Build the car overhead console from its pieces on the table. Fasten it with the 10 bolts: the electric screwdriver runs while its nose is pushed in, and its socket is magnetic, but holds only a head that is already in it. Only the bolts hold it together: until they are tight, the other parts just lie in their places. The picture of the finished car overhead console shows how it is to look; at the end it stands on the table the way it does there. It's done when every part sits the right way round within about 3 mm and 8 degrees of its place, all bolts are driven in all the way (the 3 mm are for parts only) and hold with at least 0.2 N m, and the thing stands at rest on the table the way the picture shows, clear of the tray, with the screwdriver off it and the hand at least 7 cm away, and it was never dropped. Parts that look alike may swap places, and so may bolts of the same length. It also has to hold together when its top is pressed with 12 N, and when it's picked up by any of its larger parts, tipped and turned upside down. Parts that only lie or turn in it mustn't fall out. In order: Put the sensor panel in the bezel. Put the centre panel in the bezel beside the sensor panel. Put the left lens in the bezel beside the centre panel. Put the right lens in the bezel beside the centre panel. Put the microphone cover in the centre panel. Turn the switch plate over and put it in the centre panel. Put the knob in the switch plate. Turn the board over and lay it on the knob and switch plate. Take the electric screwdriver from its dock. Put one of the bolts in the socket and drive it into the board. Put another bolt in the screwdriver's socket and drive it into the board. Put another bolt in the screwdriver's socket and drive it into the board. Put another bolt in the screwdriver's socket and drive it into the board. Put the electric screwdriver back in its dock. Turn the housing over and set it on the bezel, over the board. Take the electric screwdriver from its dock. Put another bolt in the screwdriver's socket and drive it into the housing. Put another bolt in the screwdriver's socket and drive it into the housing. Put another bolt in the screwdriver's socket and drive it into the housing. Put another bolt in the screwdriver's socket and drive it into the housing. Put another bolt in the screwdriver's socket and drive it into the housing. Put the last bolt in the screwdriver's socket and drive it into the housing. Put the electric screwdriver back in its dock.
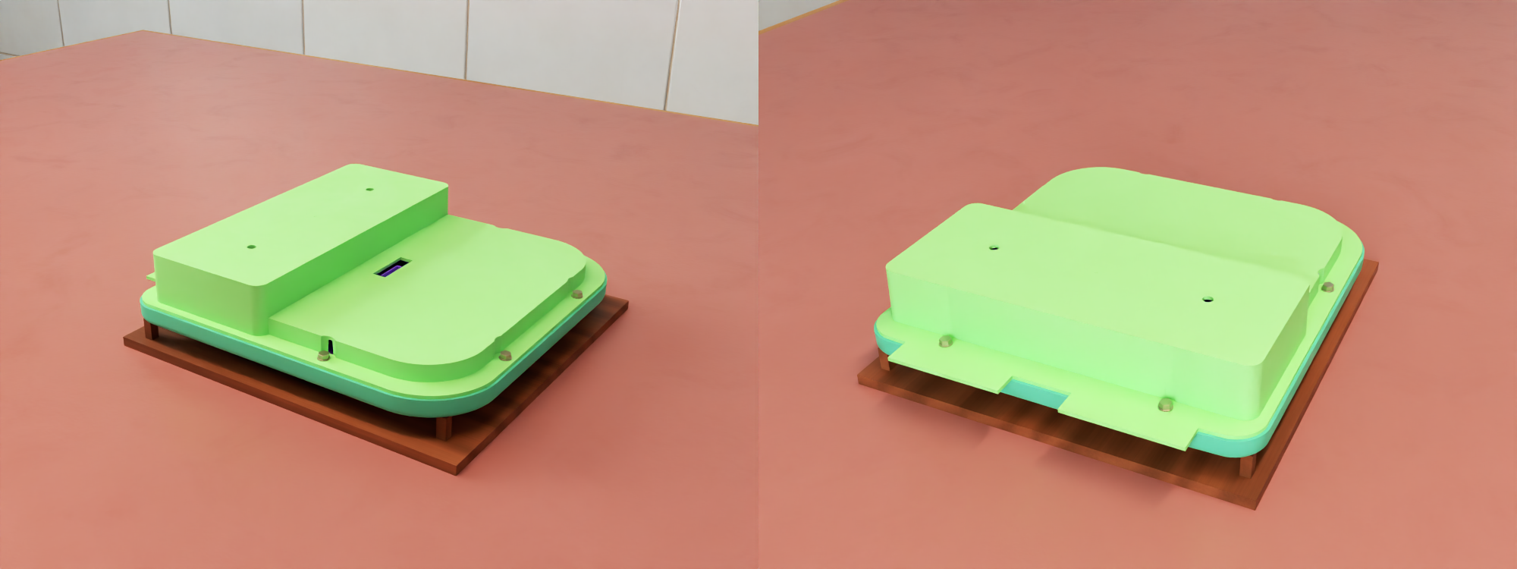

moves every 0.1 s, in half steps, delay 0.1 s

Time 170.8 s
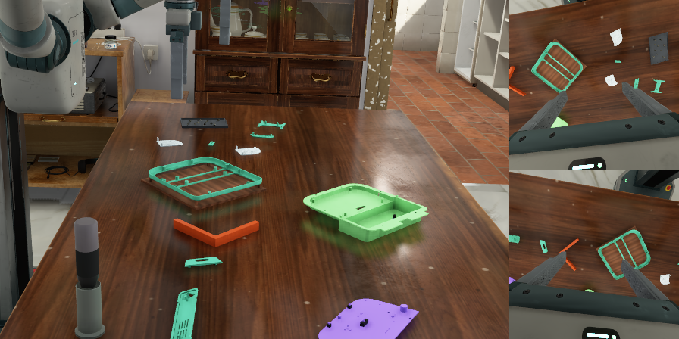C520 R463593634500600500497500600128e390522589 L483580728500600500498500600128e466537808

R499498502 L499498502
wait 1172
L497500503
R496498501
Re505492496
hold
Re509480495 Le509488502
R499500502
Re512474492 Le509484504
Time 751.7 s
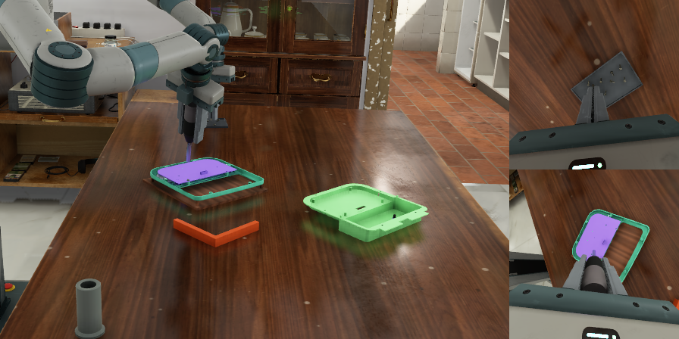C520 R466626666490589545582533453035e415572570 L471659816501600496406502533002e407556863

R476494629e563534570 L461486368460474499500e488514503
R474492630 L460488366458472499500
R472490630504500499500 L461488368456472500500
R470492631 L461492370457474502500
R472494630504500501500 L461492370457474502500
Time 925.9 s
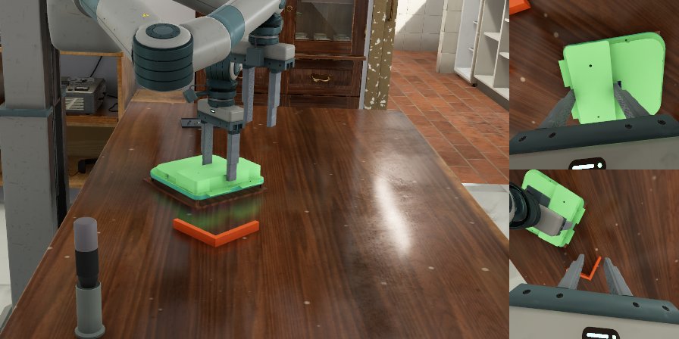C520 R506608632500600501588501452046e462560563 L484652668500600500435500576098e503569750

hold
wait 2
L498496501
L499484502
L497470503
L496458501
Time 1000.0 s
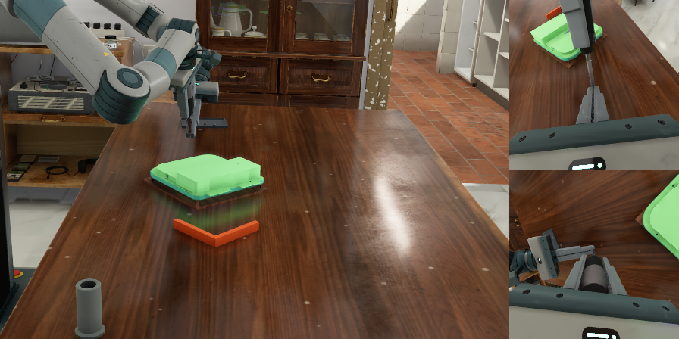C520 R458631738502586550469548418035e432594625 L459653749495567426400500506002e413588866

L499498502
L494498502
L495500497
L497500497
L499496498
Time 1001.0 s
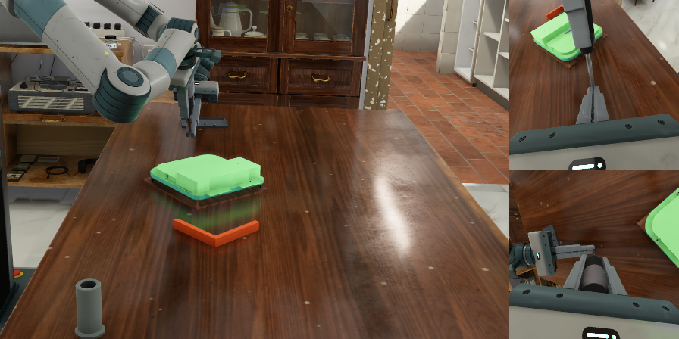C520 R458631737502586550481550415035e432593625 L459653750495568426400500506001e413588866

R498498499497442468500
R498496499497442468500e513474494
R497496497497442468500
R497496497497442468500
R497498497498442469500
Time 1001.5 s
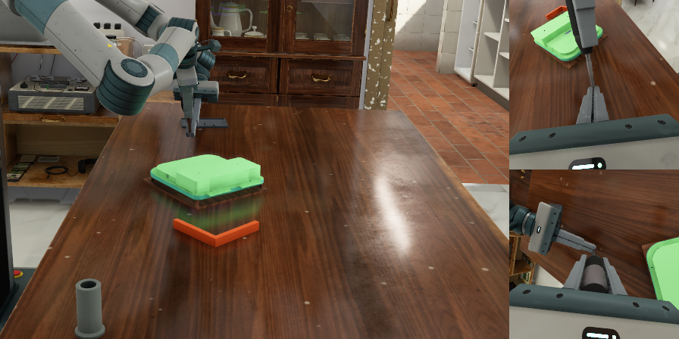C520 R458631737501587550528547417035e434588623 L459652749495567426400500506001e413588866

R498496499497442468500
R498496499497442468500 L498498501
R498496499498446469500
R498498499500468484500
R498498499499494498500 L498496501
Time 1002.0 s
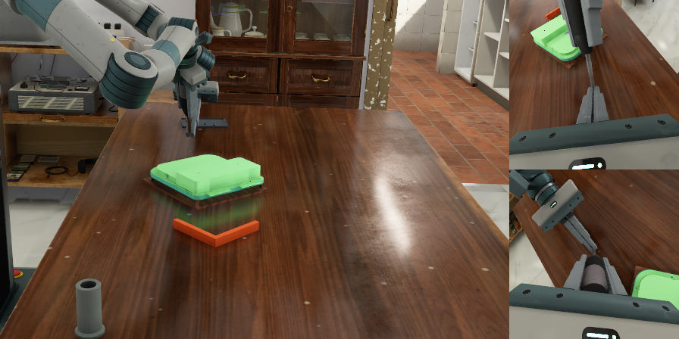C520 R458631737502587549569535436035e436585623 L459652749495567426400500506001e413588866

R498498499500508506500
hold
hold
R497498497501502502500
hold
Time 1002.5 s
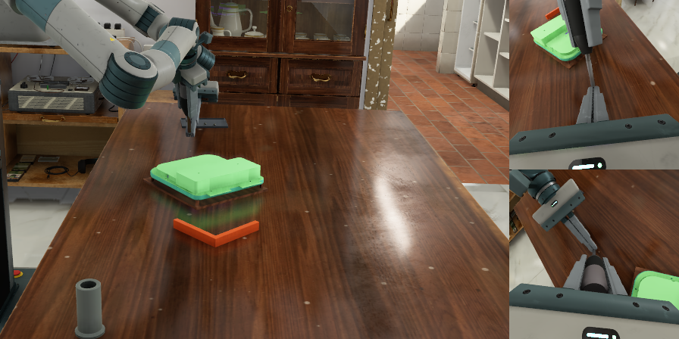C520 R458631737501587549567536435035e436585622 L459652749495568426400500507001e413588866

hold
R498498499498500501500
hold
hold
hold
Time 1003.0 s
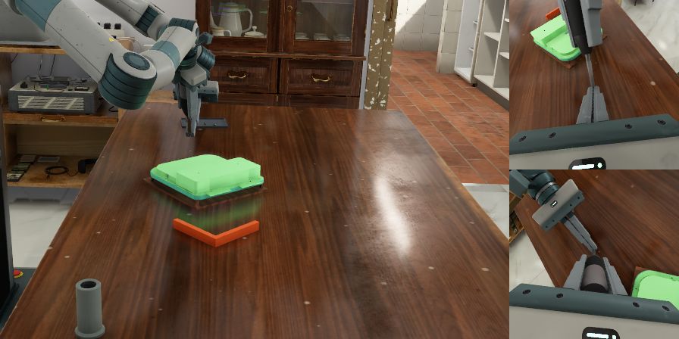C520 R458631737501587550566537435035e436585622 L459652749495568426400500507001e413588866

hold
hold
hold
L498498499500500500514
L498498499500500500507
hold
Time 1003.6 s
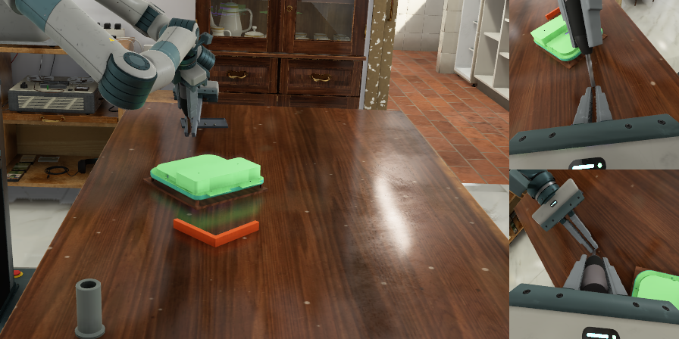C520 R458632737501587549566536435035e436585622 L459652749495568426400500507016e413588866

hold
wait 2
L498502501
L499504502
L499508504
L500510508
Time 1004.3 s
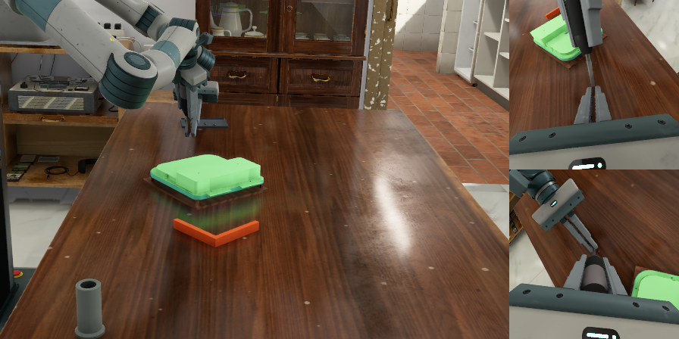C520 R458631737501587549566536435035e436585622 L459653749495568426400500507007e413588866

L498512509
L498512509
L498510507
hold
L498502501
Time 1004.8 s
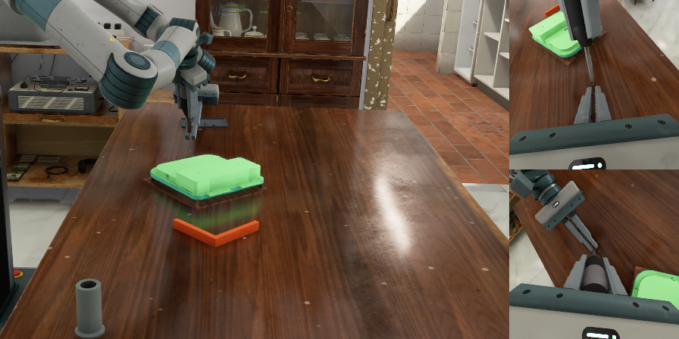C520 R458631737501587549566536435035e436585622 L459655751495568426400500507007e412589866

hold
hold
hold
hold
hold
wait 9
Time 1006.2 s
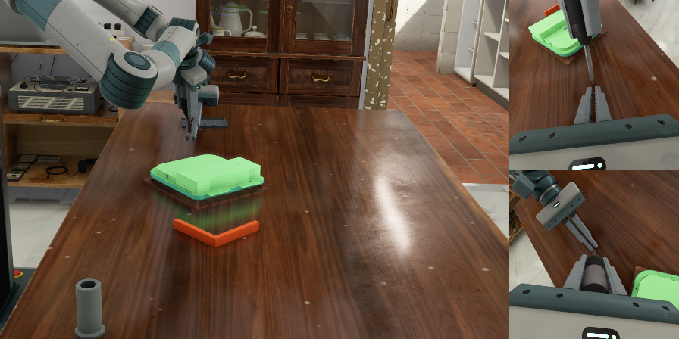C520 R458631737501587549566536435035e436585622 L459656751495568426400500507007e411589866

hold
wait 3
R497494497 L499496502
R496478487 L500488516502500499500
R493462469496500499500e504470478 L500482537506500498500
R482458436484500500500 L499486571520502497500
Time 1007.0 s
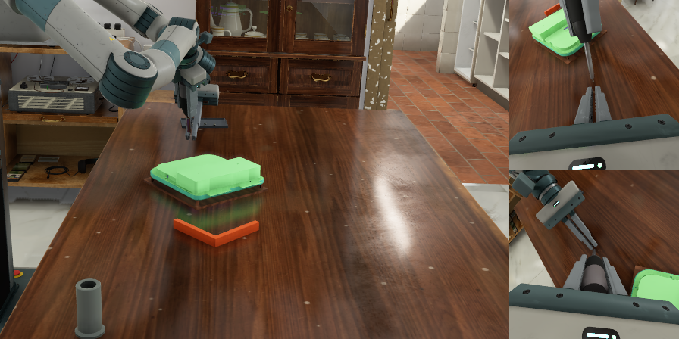C520 R458630736501587549566536435035e436584622 L459655753495568427400500506007e411589866

R469464403469500502500 L493496602536504494503
R462470378457500504500 L492500629547506491500
R460474364451500503500e509430466 L488500644554508491500e496426547
R458474358447500504500 L491498652554508491500
R459478360447500504500 L493496652556508493500
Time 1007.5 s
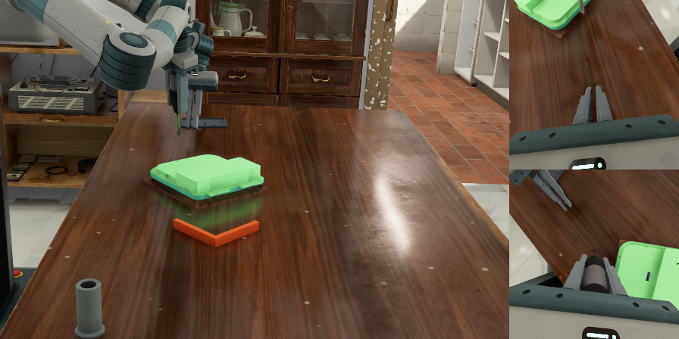C520 R452624714500596527566520428035e437573614 L458654775497585448401502510009e409578875

R463492375454500505500 L494498651557508495500
R468510401464498504500 L496498649557508495500
R480528437478498502500 L491498648555508495500
R489538468 L489498640553508496500e495462518
R497532488 L490508607541506497500
